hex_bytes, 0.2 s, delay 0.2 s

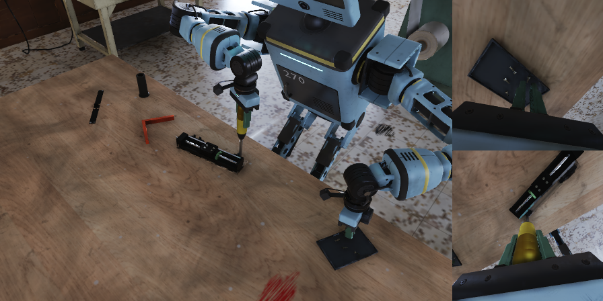R 60 691 882, 0 100 0, -44 0 90, 35. L 370 852 559, 11 99 -8, 60 0 80, 10. Base. Camera 879, 0 68 73, 100 -1 0

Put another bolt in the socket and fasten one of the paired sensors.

80580780D800800800C578077EE82A7F87F5801E90800800800
